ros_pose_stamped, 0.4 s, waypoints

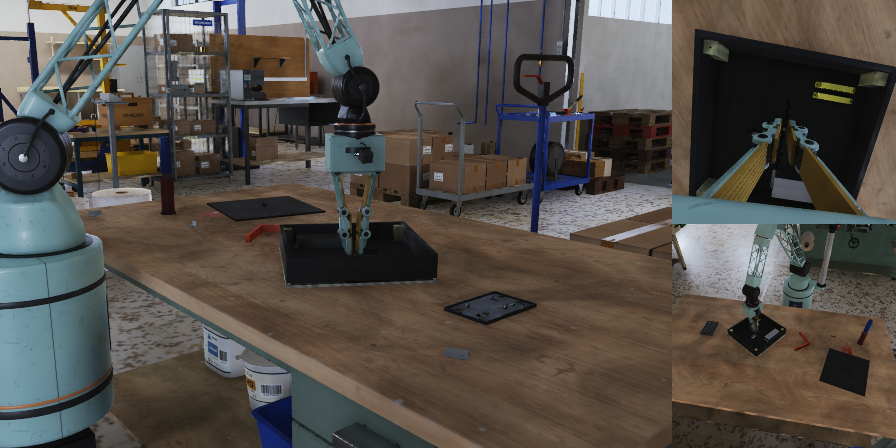R 617 -259 55, 0 0 -100, -86 50 0, 12. Base. Camera -323 -1336 419, 62 75 -22, 77 -64 0
pose: {position: {x: 0.6173, y: -0.2591, z: 0.0554}, orientation: {x: 0.498, y: -0.867, z: 0.002, w: 0.001}}
gripper: {position: 0.0121}
base: {forward: 0.0000, left: 0.0000, turn_left: 0.000}

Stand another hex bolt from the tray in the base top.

pose: {position: {x: 0.6161, y: -0.2845, z: 0.1181}, orientation: {x: 0.509, y: -0.861, z: -0.001, w: 0.002}}
base: {forward: 0.0000, left: 0.0001, turn_left: 0.000}
